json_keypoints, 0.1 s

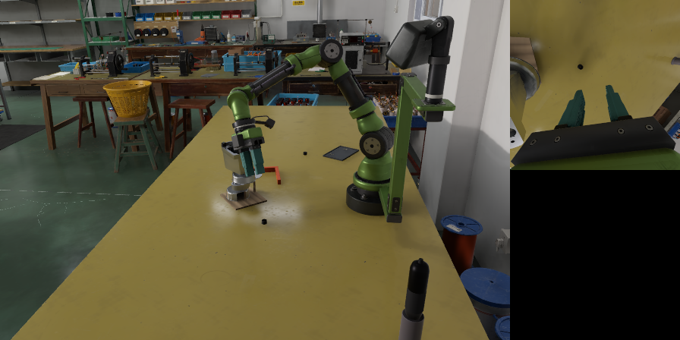R 365 150 171, -24 34 -91, -70 59 41, 40. Camera 173 1244 648, 16 -91 -39, -99 -16 -4
{"arm": {"points": [394.1, 109.1, 280.4, 386.1, 132.3, 159.1, 343.9, 167.4, 183.5]}}

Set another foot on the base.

{"arm": {"points": [375.9, 118.3, 246.3, 381.1, 138.3, 124.4, 329.3, 163.7, 141.1]}}
